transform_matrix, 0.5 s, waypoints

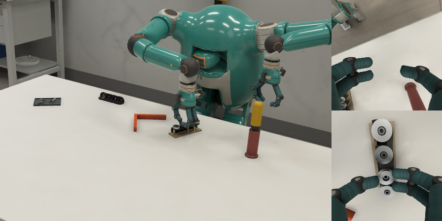R 516 45 41, -4 -7 -100, 49 87 -8, 18, tips 0 -20 129, 12 16 130, -12 15 130. L 353 318 129, 0 0 -100, 49 87 0, 41, tips 0 29 129, 12 -29 131, -12 -28 131. Base. Camera 2035 654 772, -84 -38 -38, -43 90 5
right matrix: -0.871 0.489 -0.043 0.516 0.490 0.869 -0.065 0.045 0.006 -0.078 -0.997 0.041; gripper: 0.018; thumb: 0.000 -0.020 0.129; index: 0.012 0.016 0.130; middle: -0.012 0.015 0.130
left matrix: -0.874 0.486 0.000 0.353 0.486 0.874 0.004 0.318 0.002 0.004 -1.000 0.129; gripper: 0.041; thumb: 0.000 0.029 0.129; index: 0.012 -0.029 0.131; middle: -0.012 -0.028 0.131
base: 0.000 0.000 0.000

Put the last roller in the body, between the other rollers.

right matrix: -0.872 0.487 -0.048 0.515 0.490 0.868 -0.080 0.045 0.003 -0.093 -0.996 0.038; gripper: 0.016; thumb: 0.000 -0.019 0.129; index: 0.012 0.014 0.131; middle: -0.012 0.016 0.130
left matrix: -0.874 0.486 0.000 0.353 0.486 0.874 0.004 0.317 0.001 0.003 -1.000 0.129; thumb: 0.000 0.030 0.130; middle: -0.012 -0.028 0.130
